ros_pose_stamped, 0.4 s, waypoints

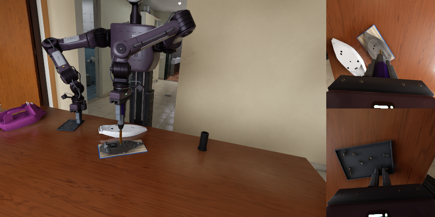R 322 -235 17, 0 0 -100, -98 -20 0, 9. L 496 134 179, 0 0 -100, 100 -2 0, 29. Base. Camera 1191 495 493, -92 -22 -32, -26 96 8
right_pose: {position: {x: 0.3217, y: -0.2350, z: 0.0174}, orientation: {x: 0.775, y: -0.632, z: -0.001, w: 0.001}}
right_gripper: {position: 0.0085}
left_pose: {position: {x: 0.4960, y: 0.1337, z: 0.1792}, orientation: {x: 0.712, y: 0.702, z: -0.001, w: 0.001}}
left_gripper: {position: 0.0290}
base: {forward: 0.0000, left: 0.0000, turn_left: 0.000}

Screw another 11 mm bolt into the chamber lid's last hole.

right_pose: {position: {x: 0.3210, y: -0.2349, z: 0.0146}, orientation: {x: 0.775, y: -0.632, z: -0.001, w: 0.001}}
right_gripper: {position: 0.0000}
left_pose: {position: {x: 0.4961, y: 0.1338, z: 0.1750}, orientation: {x: 0.712, y: 0.702, z: -0.001, w: 0.001}}
left_gripper: {position: 0.0002}
